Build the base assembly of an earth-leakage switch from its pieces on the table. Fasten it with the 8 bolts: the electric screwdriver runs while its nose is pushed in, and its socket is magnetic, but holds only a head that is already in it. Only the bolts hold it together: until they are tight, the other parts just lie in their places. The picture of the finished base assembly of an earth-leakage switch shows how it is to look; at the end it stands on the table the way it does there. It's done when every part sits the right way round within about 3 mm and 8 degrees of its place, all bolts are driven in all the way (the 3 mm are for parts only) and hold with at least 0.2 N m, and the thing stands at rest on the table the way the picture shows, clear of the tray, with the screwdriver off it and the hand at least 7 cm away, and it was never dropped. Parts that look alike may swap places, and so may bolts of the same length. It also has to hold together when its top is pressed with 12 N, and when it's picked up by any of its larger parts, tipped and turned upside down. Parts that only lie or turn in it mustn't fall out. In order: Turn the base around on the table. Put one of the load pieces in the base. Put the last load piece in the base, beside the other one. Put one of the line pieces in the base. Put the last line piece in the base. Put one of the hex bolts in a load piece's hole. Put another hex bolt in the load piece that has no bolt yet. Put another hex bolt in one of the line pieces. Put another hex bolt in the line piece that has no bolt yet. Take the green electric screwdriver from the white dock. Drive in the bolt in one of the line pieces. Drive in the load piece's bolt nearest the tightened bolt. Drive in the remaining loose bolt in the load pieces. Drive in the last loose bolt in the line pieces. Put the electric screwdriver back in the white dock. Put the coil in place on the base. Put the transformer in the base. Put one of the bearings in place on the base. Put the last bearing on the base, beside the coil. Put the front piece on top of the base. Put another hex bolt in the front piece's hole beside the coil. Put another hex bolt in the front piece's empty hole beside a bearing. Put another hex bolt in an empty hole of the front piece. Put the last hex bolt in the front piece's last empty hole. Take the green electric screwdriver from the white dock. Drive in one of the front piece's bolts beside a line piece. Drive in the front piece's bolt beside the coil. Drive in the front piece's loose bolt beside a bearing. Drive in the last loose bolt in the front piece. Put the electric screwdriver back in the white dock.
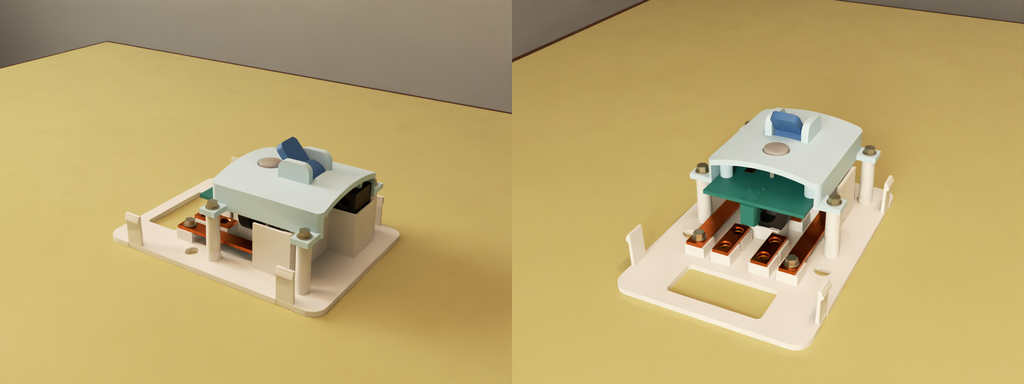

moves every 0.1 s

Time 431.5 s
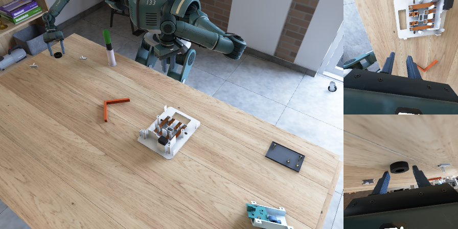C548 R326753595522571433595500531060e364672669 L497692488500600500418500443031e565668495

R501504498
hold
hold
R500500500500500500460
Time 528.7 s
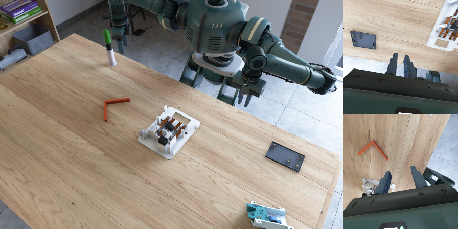C548 R443693526501600500516500599052e427655597 L571693436500600499420501560017e639669444

L504509478495507501500
L506512469494511501500
L508514460492514501500
L508516454491516500500
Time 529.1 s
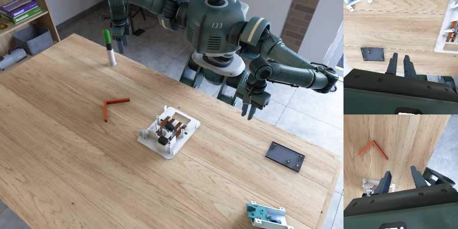C548 R443692526501600500516500599052e427655597 L574698422498599490431506572017e642669447

L508518452490516500500
L509518451489516500500
L509517450489517499500
L509517450489517498500
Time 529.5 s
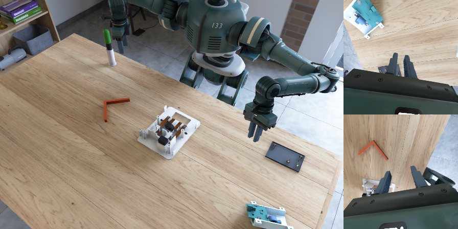C548 R443692526501600500516500599052e427655597 L578706401496597477450518585017e645671449

L507517450489516498500
L508516450488516498500
L508517450488516497500
L508517450488516496500
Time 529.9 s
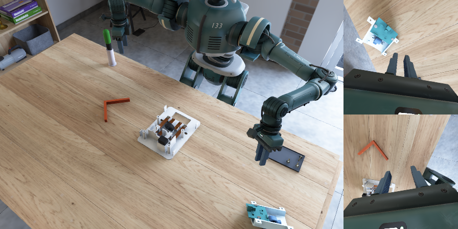C548 R443692526501600500516500599052e427655597 L581713381493593463472534590017e644673448

L508517450488516496500
L508516450488515495500
L508516450488515495500
L507516450488515494500
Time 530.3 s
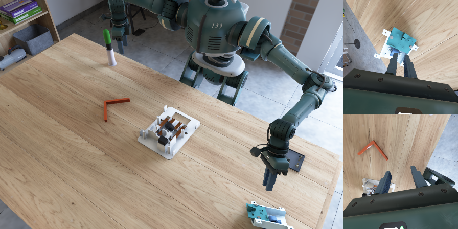C548 R443692526501600500516500599052e427655597 L585720359490586450495549587017e639676445

L508515452488514494500
L507514457489512495500
L506512464491510495500
L504509473493508496500
